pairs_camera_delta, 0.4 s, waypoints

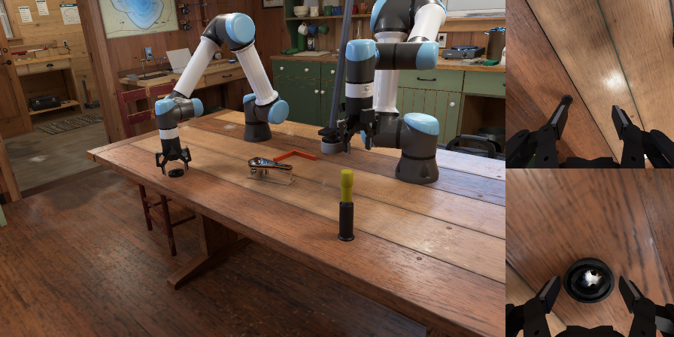R -326 7 1670, 8 92 38, -96 18 -22, 82. L 310 -68 1170, 8 92 38, 94 -19 27, 65. Camera 641, -8 -92 -38

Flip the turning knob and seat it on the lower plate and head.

R: position x=+1 y=-1 z=+0 rotation rx=+0.0 ry=-0.5 rz=-0.2 grip=-32 | L: position x=+0 y=+0 z=+0
